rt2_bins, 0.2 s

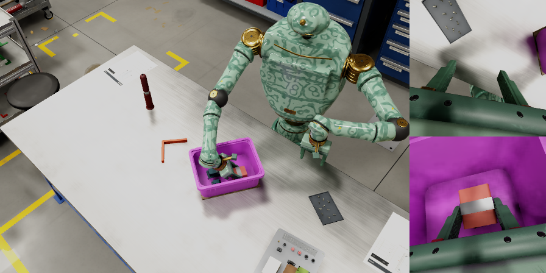R 514 -114 40, -42 48 -77, 76 65 0, 56. L 430 190 217, 0 0 -100, 0 -100 0, 75. Base. Camera 1448 301 1521, -55 -34 -76, -47 88 -6

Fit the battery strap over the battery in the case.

0 127 128 130 128 128 128 131 128 128 128 128 128 128 80 128 128 128
